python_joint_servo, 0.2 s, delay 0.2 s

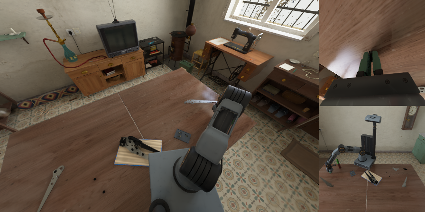R joints 43 62 76 -11 36 -35, 454 -402 26, -2 -16 -99, -2 99 -16, 9. Torso joints 518. Base. Camera 15 156 780, 61 -8 -78, -13 -99 0
arm.servo_j([0.756, 1.084, 1.323, -0.200, 0.637, -0.604])
arm.gripper.move(0.009)
torso.move(0.518)
base.move(0.000, 0.000, 0.000)

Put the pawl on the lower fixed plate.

arm.servo_j([0.648, 1.035, 1.536, -1.060, 0.478, 0.291])
arm.gripper.move(0.006)
base.move(0.000, 0.000, 0.001)
